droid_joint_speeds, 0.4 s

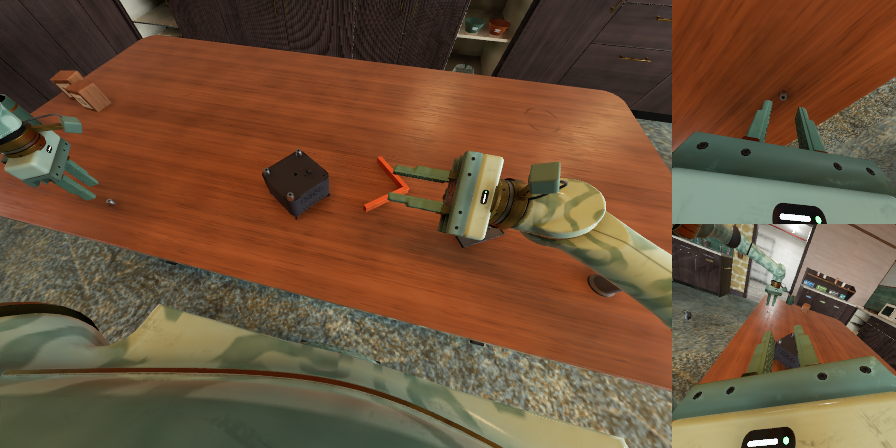R joints 56 53 -59 125 -51 32 -112, 411 -22 222, 1 100 -1, 85 0 53, 28. L joints 76 96 -78 81 122 -90 -44, 364 658 66, 0 0 -100, -81 -58 0, 34. Torso joints 222. Base. Head 14 60. Camera 182 16 478, 48 12 -87, 24 -97 0

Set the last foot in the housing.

[0.00, 0.00, 0.00, 0.00, 0.00, 0.00, 0.00, 0.74, -0.03, -0.03, -0.04, -0.03, -0.02, 0.09, -0.04, 0.73, 0.000, 0.000, 0.000, 0.000, 0.00, 0.00]
